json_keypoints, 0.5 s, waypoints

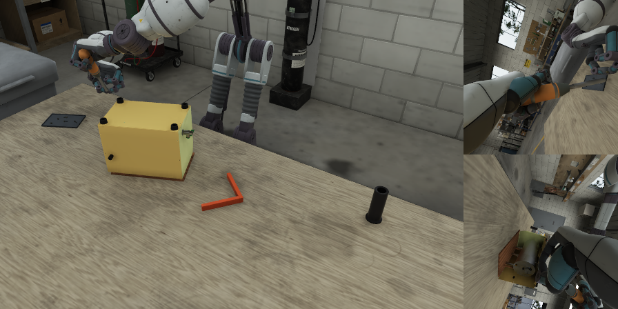R 642 -185 168, 79 54 -28, -53 84 11, 0, tips 24 49 133, 28 65 135, 9 56 78. L 793 -155 299, 52 -40 -75, 19 92 -35, 0, tips 83 -119 98, 31 -41 93, 8 -41 79. Base. Camera 1609 870 856, -71 -39 -58, -48 88 0
{"right": {"points": [547.0, -250.4, 201.4, 647.3, -193.7, 166.5, 636.7, -176.9, 168.7], "thumb": [24.5, 49.5, 132.9], "index": [28.2, 65.1, 134.7], "middle": [8.8, 56.0, 78.3]}, "left": {"points": [730.1, -107.0, 389.1, 794.7, -145.4, 295.0, 790.9, -163.7, 302.1], "thumb": [82.8, -118.7, 97.9], "index": [30.7, -41.5, 93.0], "middle": [7.7, -41.4, 78.6]}, "base": [0.0, 0.0, 0.000]}

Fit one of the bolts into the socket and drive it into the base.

{"right": {"points": [555.8, -243.9, 207.3, 656.1, -187.2, 172.4, 645.4, -170.4, 174.6], "thumb": [25.4, 54.1, 130.6], "index": [28.8, 61.6, 132.6], "middle": [8.8, 56.1, 79.1]}, "left": {"points": [730.2, -107.1, 389.3, 794.1, -145.3, 294.7, 790.5, -163.7, 301.7], "thumb": [83.7, -117.6, 98.8], "index": [31.6, -43.0, 84.7], "middle": [7.7, -46.8, 71.3]}, "base": [0.0, 0.1, 0.000]}
